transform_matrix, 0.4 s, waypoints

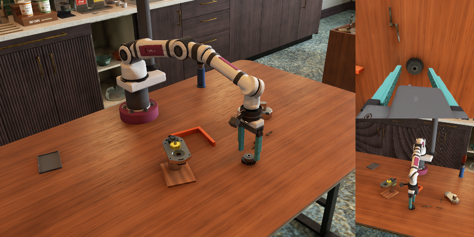R 558 91 43, 0 1 -100, 100 -5 -1, 64. Camera 1208 -676 737, -70 52 -49, 61 79 -5
matrix: 0.053 0.999 -0.005 0.558 0.999 -0.053 0.007 0.091 0.006 -0.005 -1.000 0.043; gripper: 0.064

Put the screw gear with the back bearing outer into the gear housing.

matrix: 0.053 0.999 -0.003 0.559 0.999 -0.053 0.007 0.092 0.007 -0.003 -1.000 0.020
